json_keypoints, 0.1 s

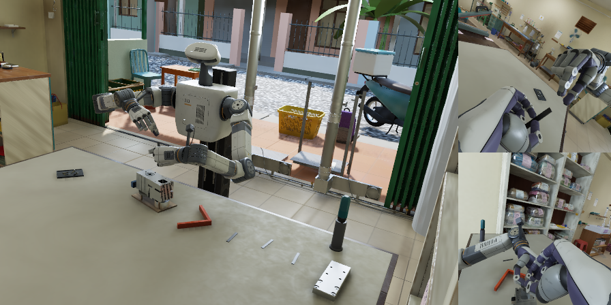R 542 94 289, -14 61 -78, 62 67 41, 9, tips 15 29 124, 15 64 125, 6 44 74, -10 41 66, -21 39 59. L 549 120 213, -60 -72 -34, -77 64 1, 0, tips 17 -38 106, 18 -57 108, 6 -45 63, -10 -42 57, -22 -42 51. Base. Camera 1747 1083 778, -83 -45 -34, -50 86 9
{"right": {"points": [558.6, 21.1, 382.6, 532.8, 84.0, 282.7, 550.9, 103.7, 294.6], "thumb": [14.8, 29.4, 124.4], "index": [15.4, 63.7, 125.3], "middle": [6.3, 43.6, 74.2], "ring": [-9.5, 40.6, 66.2], "little": [-21.2, 39.2, 59.4]}, "left": {"points": [621.1, 206.8, 254.0, 541.1, 126.4, 213.5, 556.5, 113.7, 213.3], "thumb": [17.3, -37.6, 106.3], "index": [18.4, -57.3, 107.6], "middle": [6.3, -44.8, 63.4], "ring": [-10.5, -42.3, 56.5], "little": [-21.9, -41.5, 51.3]}, "base": [0.0, 0.0, 0.000]}

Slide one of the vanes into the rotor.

{"right": {"points": [559.4, 20.4, 378.0, 533.6, 84.9, 279.0, 551.8, 104.7, 291.6], "thumb": [15.5, 29.2, 124.5], "index": [15.6, 64.4, 125.5], "middle": [6.2, 43.5, 73.9], "ring": [-9.5, 40.6, 66.3], "little": [-20.7, 39.2, 58.6]}, "left": {"points": [621.1, 206.8, 254.1, 540.9, 126.6, 213.5, 556.6, 113.6, 213.4], "thumb": [17.3, -41.3, 104.5], "index": [19.7, -53.3, 105.0], "middle": [6.3, -44.6, 64.0], "ring": [-10.7, -42.4, 56.6], "little": [-21.4, -41.1, 51.9]}}
